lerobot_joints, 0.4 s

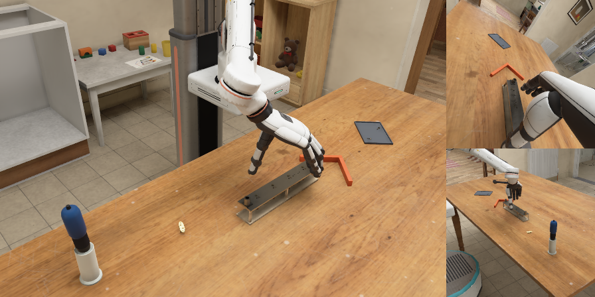R joints 45 35 89 -117 -82 84, 544 -305 86, 0 0 -100, 58 82 0, 136, tips 21 -16 175, 30 149 177, 6 149 178, -18 150 173, -39 142 148. Torso joints 448. Base. Camera 1066 -1031 717, -60 58 -55, 69 73 1
{"j1.pos": 45.2, "j2.pos": 35.4, "j3.pos": 88.5, "j4.pos": -117.0, "j5.pos": -81.8, "j6.pos": 84.2, "grip.pos": 100, "thumb_x.pos": 21.5, "thumb_y.pos": -15.9, "thumb_z.pos": 175.1, "index_x.pos": 30.1, "index_y.pos": 148.8, "index_z.pos": 176.9, "middle_x.pos": 5.9, "middle_y.pos": 149.0, "middle_z.pos": 177.6, "ring_x.pos": -17.8, "ring_y.pos": 149.8, "ring_z.pos": 172.9, "little_x.pos": -38.9, "little_y.pos": 142.5, "little_z.pos": 148.2, "t1.pos": 448.0, "forward.pos": 0.0, "left.pos": 0.0, "turn_left.pos": 0.0}

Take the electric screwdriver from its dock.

{"j1.pos": 45.1, "j2.pos": 33.8, "j3.pos": 87.9, "j4.pos": -116.7, "j5.pos": -84.0, "j6.pos": 86.6, "grip.pos": 100, "thumb_x.pos": 21.5, "thumb_y.pos": -14.9, "thumb_z.pos": 175.2, "index_x.pos": 29.6, "index_y.pos": 148.0, "index_z.pos": 176.6, "middle_x.pos": 6.0, "middle_y.pos": 149.3, "middle_z.pos": 177.6, "ring_x.pos": -17.8, "ring_y.pos": 149.8, "ring_z.pos": 173.0, "little_x.pos": -39.8, "little_y.pos": 146.9, "little_z.pos": 145.6, "t1.pos": 447.9, "forward.pos": -0.1, "left.pos": 0.0, "turn_left.pos": 0.0}
